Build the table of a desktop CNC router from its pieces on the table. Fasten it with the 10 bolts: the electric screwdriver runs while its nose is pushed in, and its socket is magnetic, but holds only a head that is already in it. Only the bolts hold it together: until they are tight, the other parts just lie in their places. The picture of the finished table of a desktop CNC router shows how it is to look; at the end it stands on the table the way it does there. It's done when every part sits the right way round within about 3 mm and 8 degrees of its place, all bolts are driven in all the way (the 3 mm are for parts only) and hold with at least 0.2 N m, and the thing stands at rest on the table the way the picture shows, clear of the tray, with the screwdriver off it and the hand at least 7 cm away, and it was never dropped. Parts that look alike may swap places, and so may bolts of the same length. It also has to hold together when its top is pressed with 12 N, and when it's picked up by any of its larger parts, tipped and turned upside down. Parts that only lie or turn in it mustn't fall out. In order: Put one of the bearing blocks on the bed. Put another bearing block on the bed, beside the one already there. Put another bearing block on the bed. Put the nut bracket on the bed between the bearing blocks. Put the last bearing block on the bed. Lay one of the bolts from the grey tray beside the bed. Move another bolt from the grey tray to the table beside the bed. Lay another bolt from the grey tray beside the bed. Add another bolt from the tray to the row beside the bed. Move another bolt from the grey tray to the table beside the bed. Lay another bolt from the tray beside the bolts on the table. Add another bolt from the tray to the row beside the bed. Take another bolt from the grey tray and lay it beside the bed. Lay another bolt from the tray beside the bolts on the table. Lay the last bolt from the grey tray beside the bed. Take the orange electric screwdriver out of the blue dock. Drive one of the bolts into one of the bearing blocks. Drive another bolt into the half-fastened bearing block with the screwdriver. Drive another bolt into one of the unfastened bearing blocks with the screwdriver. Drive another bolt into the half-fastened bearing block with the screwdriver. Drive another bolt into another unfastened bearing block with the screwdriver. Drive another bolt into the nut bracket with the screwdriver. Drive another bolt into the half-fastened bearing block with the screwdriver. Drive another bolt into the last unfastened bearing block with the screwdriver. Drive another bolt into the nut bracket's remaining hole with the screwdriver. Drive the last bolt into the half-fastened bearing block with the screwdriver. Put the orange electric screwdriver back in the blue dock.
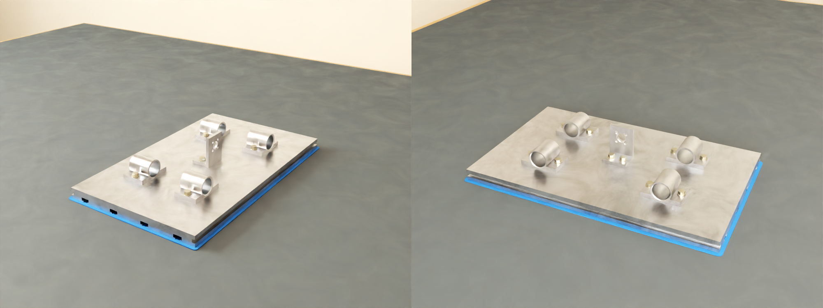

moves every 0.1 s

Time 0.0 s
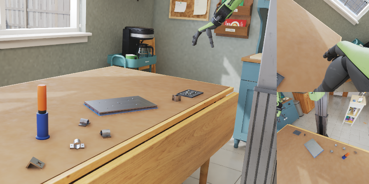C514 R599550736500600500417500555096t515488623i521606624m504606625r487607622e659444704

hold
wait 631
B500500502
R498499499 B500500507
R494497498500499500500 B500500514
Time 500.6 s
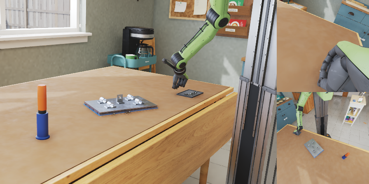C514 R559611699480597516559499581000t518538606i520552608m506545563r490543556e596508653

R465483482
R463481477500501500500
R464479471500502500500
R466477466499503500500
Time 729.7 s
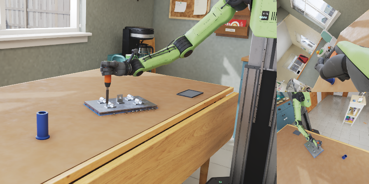C514 R471566590490496401401502510000t535564602i520538568m505537567r491534561e560547668

hold
hold
hold
R501500500
hold
R500501501
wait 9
R499500500
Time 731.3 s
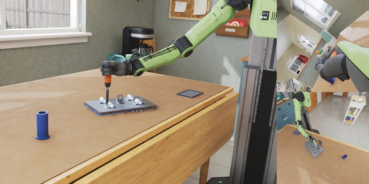C514 R471566590490496401401501510000t535564602i520538568m505537567r490534561e560548668

R498499500500500499500r500508493
hold
R499499501501500500500
Ri501508488
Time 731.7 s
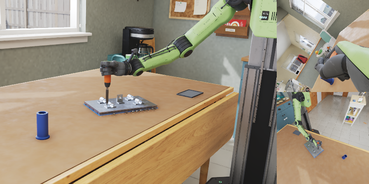C514 R470566591489496401401502511000t535564602i520538568m505537567r491534561e560547669

hold
R499499500500500500500
hold
hold
R501500500
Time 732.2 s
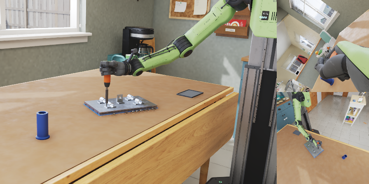C514 R470566591489496401401502511000t535564602i520538568m505537567r491534561e560547668

R502501499
hold
hold
Ri501509489
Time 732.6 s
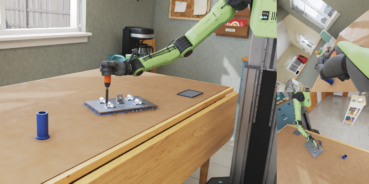C514 R470566590489497401401502511000t535564602i520538568m505537567r491534561e560547668

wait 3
R499500500
Rr499508493
hold
Ri502509489
R500500500
R500499500
R500498500
R500497500
R501497499
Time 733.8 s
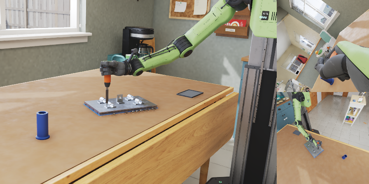C514 R470566591489496401401502511000t535564602i520538568m505537567r490534561e560547669

hold
R501498500500500500500
hold
R501499500
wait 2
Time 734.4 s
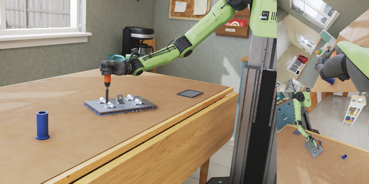C514 R470565590489496401401502511000t535564602i520538568m505537567r490534561e560547669

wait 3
Ri501509489
hold
hold
R501500500
R501502500
R501502500
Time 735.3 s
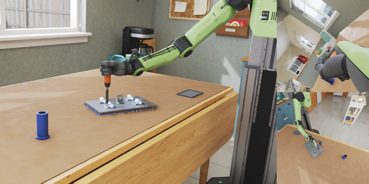C514 R470566590489496401401502511000t535564602i520538568m505537567r490534561e560547668

hold
hold
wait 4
R501500500
R501502500m501509490
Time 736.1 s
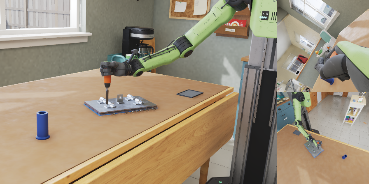C514 R470566590489496401401502511000t535564602i520538568m505537567r490534561e560548668

R501503500
R501503499
R501503499i502509490
R500504499500501500500
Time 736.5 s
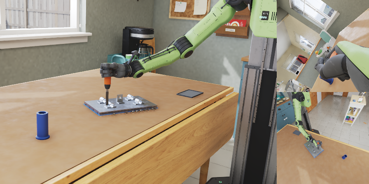C514 R470568590489496401401502511000t535564602i520538568m506537567r490534561e561548667

R500504498
R500504498
hold
R499505499
